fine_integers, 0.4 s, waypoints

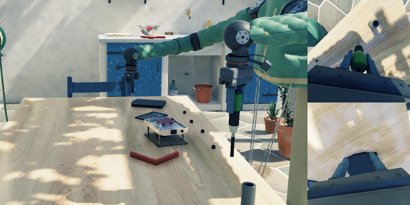R 755 -424 68, 1 0 -100, -32 -95 0, 62. L 549 783 281, 0 0 -100, 77 63 0, 37. Camera 951 1983 593, -13 -96 -24, -99 13 2
75534,-42403,6782,30966,-5152,115,6189,54859,78296,28110,13457,28371,6,3660

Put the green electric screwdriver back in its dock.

75541,-42404,6764,30973,-5148,107,6189,53345,89745,26084,13409,28357,96,68
